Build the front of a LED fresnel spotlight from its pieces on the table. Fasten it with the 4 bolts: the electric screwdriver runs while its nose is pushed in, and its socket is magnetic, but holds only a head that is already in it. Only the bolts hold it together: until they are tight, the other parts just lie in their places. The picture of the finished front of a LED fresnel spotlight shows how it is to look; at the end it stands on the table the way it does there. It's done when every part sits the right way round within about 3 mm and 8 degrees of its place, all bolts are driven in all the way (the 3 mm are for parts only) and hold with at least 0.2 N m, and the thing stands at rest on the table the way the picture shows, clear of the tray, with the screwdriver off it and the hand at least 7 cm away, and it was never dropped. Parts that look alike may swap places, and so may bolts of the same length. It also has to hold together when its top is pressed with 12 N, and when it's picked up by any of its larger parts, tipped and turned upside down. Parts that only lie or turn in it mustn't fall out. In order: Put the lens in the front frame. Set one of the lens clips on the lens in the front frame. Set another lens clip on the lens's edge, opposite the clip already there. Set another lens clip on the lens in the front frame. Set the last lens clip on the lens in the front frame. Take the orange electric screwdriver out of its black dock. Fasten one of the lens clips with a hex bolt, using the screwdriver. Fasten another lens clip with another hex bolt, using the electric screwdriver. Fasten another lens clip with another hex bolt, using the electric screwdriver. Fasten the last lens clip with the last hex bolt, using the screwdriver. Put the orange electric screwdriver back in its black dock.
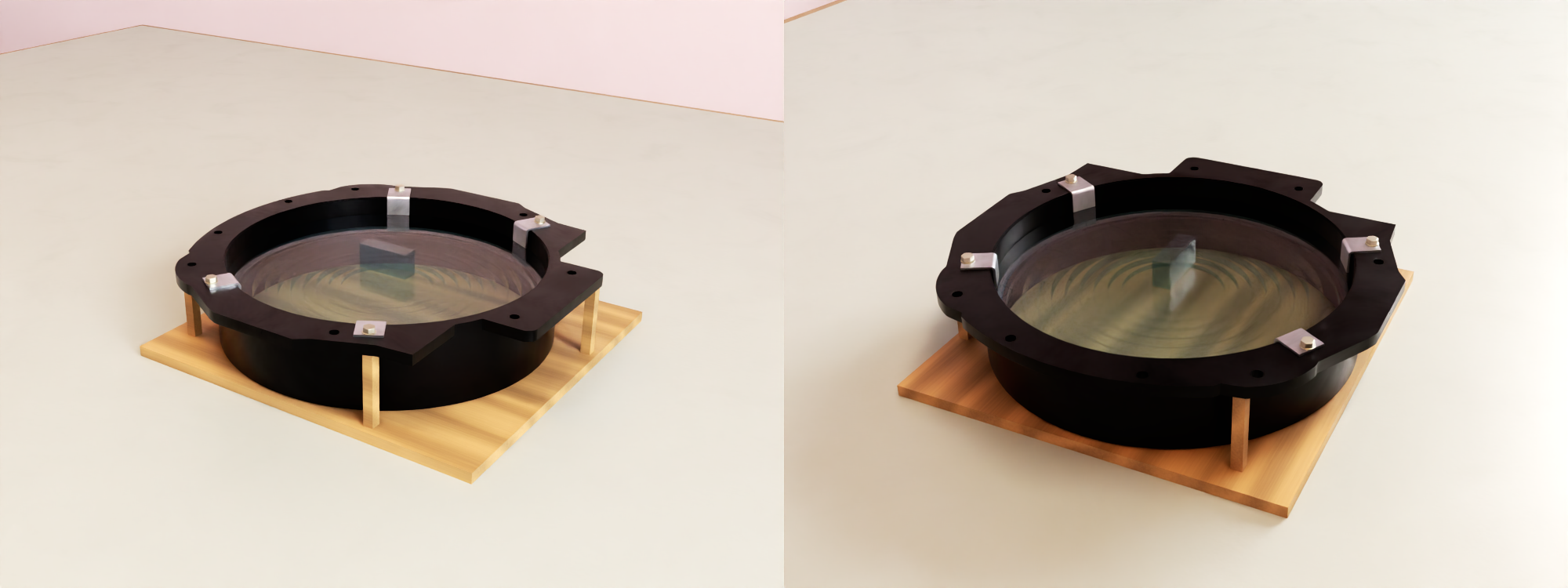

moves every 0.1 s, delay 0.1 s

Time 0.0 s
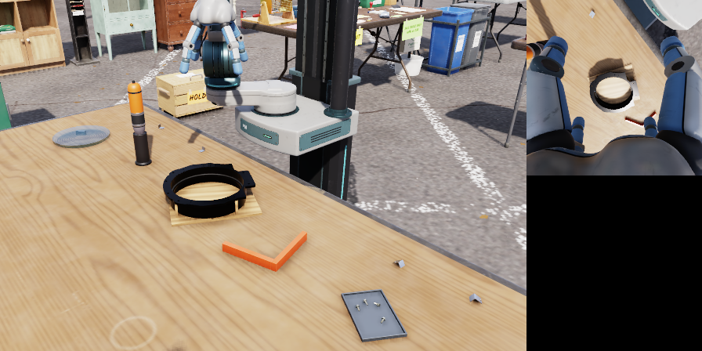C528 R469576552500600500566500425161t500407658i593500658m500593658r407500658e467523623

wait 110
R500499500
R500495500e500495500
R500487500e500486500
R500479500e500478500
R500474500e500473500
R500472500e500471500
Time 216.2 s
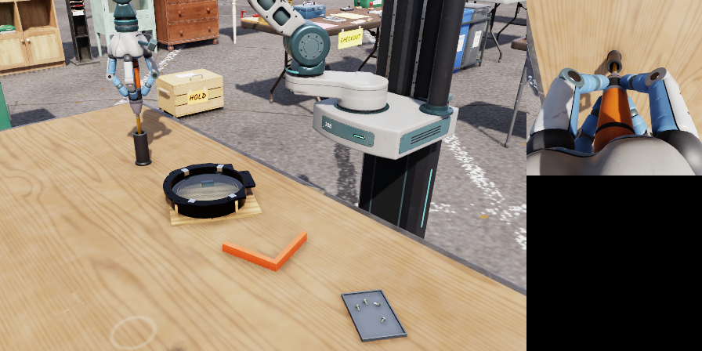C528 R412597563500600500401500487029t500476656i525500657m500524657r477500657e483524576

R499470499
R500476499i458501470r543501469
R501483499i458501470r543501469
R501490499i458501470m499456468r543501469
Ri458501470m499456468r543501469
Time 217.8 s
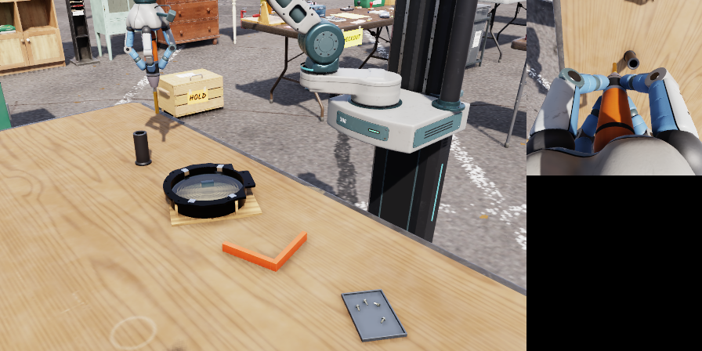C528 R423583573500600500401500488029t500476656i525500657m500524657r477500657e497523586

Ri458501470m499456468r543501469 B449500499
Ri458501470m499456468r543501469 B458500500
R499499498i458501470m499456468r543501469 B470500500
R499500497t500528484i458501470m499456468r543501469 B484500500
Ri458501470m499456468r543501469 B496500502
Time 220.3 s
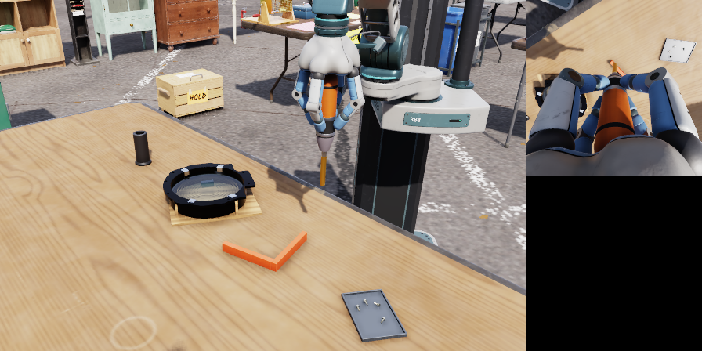C528 R530582464500600501451501413029t500476656i525500657m500524657r477500657e562523527

R494498504499501500500i458502470m499456468r543502469 B500500570
R491498504499502500500i458502469m499456467r543502469 B500500565
R489498505500502500500i458502469m498456468r543502469 B500500560
R487499504500502500500i458502469m498456468r543502469 B500500554
R486499504500503500500i458502469m498456467r543502469 B500500548
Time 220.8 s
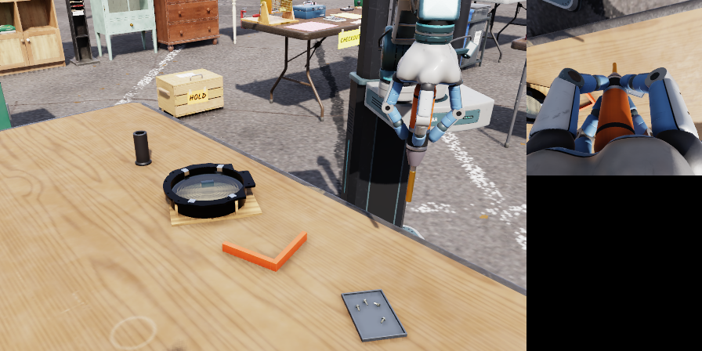C528 R573582447500600500476500403029t500476656i525500657m500524657r477500657e584523518

R484498504500503500500i458502469m498456467r543502469 B500500541
R483498504500503500500i458502469m498456467r543502469 B500500534
R482499504500503500500i458502469m498456468r543502469 B500500526
R480499504500503500500i458502469m498456468r543502469 B500500519
R479498504500504500500i458502469m498456467r543502469 B500500511
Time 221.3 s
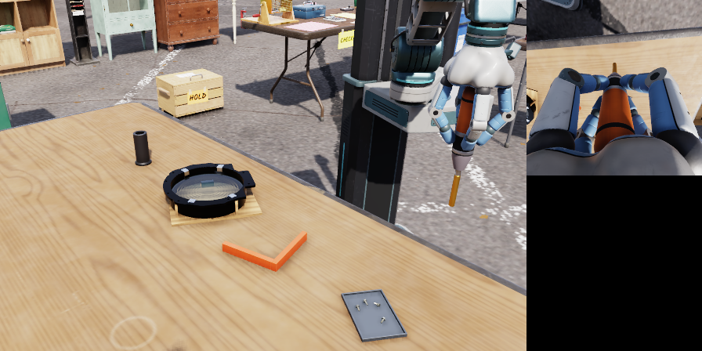C528 R589583443500600501486501401029t500476656i525500657m500524657r477500657e595523515

R480498504500504500500i458502469m498456467r543502469 B501500503
R479498505500504500500i458502469m498456467r543502469 B502500494
R478499505500503500500i458502469m498456467r543502469 B504500486
R477499505500504500500i458502469m498456467r543502469 B507500477
R478499505500504500500i458502469m498456467r543502469 B509499469
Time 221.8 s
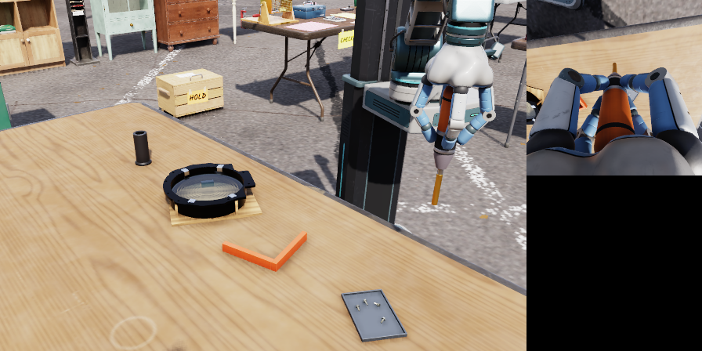C528 R579582444500600501480501402029t500476656i525500657m500524657r477500657e590523515

R479499506500504500500i458502469m498456467r543502469 B512499462
R480498508500503500500i458502469m498456467r543502469 B514499456
R483498507500503500500i458502469m498456467r543502469 B516499450
R485498507500503500500i458502469m498456467r543502468 B519499444
R486499508500503500500i458502469m498456467r543502468 B521499438
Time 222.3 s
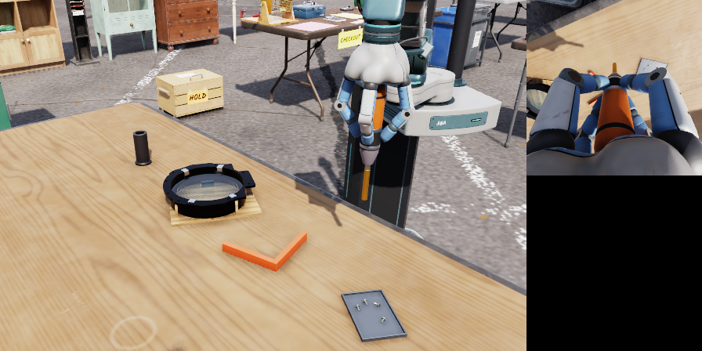C528 R545582450500600501458501409029t500476656i525500657m500524657r477500657e573523516

R487499508500503500500i458502469m498456467r543502468 B522498433
R488498509i458502469m498456467r543502469 B523498429
R490498508500502500500i458502469m498456467r543502469 B524498427
R494499505i458502469m498456467r543502469 B525498425
R496499504500501501500t500526485i458502469m498456467r543502469 B526498423
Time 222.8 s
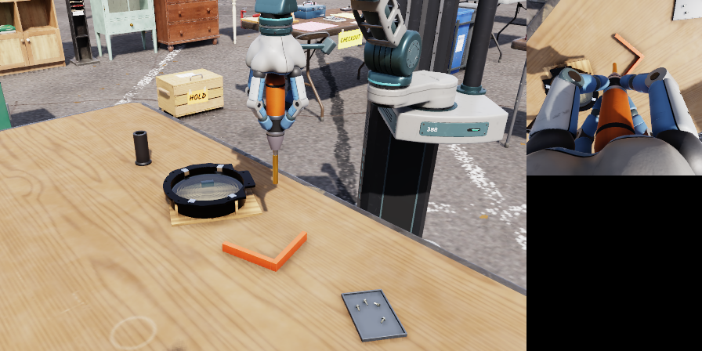C528 R506582465501600501435501424029t500477656i525500657m500524657r477500657e549523521

R496498505i458502469m498456467r543502469 B526498421
R498498505500501500500i458502469m498456467r543502469 B526498420
R498498504i458502469m498456467r543502469 B526498421
R499499501i458502469m498456467r543502469 B525498423
R501498498i458502469m498456467r543502469 B524498425
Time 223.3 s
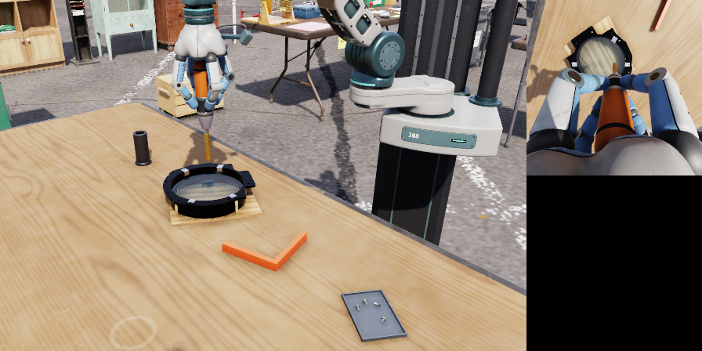C528 R469582494501600501414501449029t500477656i525500657m500524657r477500657e528523532

R503498496i458502469m498455467r543502468 B524498428
R503498494500499501500i458502469m498455467r543502468 B523498432
R503499491500498501500i458502469m498455467r543502468 B521498437
R504498489500498500500i458502469m498456467r543502468 B519498442
R503498487500498500500i458502469m498455467r543502468 B517498448
